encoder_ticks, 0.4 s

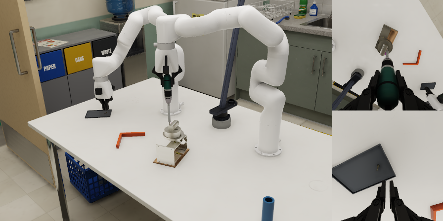R joints -19 1 -23 145 11 36 107, 353 -570 67, 4 10 -99, -39 92 7, 8. L joints 15 -4 30 99 2 84 90, 376 -4 362, 1 0 -100, 71 -71 1, 33. Camera 1446 1161 953, -61 -67 -42, -73 69 -5
1836,2064,1791,3702,2171,2455,3261,8,2222,1999,2389,3176,2069,3006,3072,33

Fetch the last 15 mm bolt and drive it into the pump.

1835,2106,1778,3706,2128,2374,3468,9,2222,1999,2389,3173,2069,3008,3073,0
